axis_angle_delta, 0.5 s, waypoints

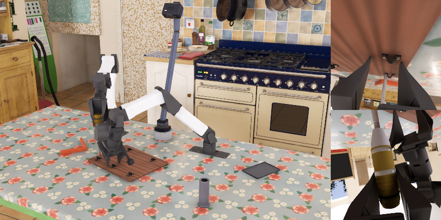R 394 -120 944, 76 42 -49, -48 88 0, 36. L 424 -19 784, -24 -47 -85, 90 -44 -1, 56. Camera 1764 1012 1600, -83 -47 -32, -49 87 -1

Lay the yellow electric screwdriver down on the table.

right position: 0.1 -0.1 6.8; rotation: 0.15 0.87 -0.46 1.2; gripper: 2.6
left rotation: 0.98 0.05 0.17 0.1; gripper: 5.6
